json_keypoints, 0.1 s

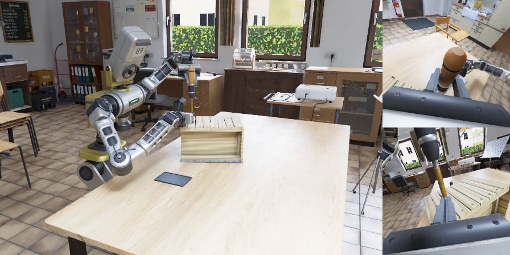R 398 38 251, 16 98 -12, 99 -16 -1, 2. L 403 42 413, 37 -78 -50, -90 -43 0, 30. Base. Camera 846 -1460 662, -27 92 -29, 96 28 0
{"right": {"points": [379.3, -79.2, 265.8, 387.7, 40.0, 251.0, 409.2, 36.5, 250.8]}, "left": {"points": [359.0, 135.6, 473.4, 381.1, 31.2, 413.1, 425.9, 52.6, 413.0]}, "base": [0.0, 0.0, 0.000]}

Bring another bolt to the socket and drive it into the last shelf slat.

{"right": {"points": [378.7, -79.7, 267.3, 387.9, 39.6, 253.8, 407.7, 36.4, 253.7]}, "left": {"points": [359.0, 135.1, 469.2, 394.3, 37.5, 408.1, 412.7, 46.3, 408.1]}, "base": [-0.1, 0.1, 0.000]}
